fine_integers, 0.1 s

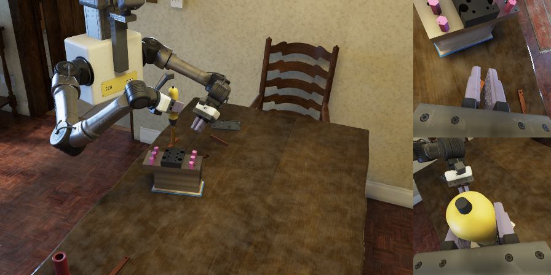R 584 -155 377, 15 87 -47, 99 -17 0, 35. L 531 29 187, -6 -72 -70, -100 1 7, 10. Base. Camera 1513 -1136 1046, -54 67 -51, 77 64 4
58389,-15508,37716,-17182,-14450,-10268,3520,53139,2921,18715,17427,-17137,6624,961,0,0,0

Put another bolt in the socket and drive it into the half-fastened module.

60100,-14509,40014,-17199,-14427,-10317,1963,52096,6691,17378,18381,-17193,6122,961,2,-2,1
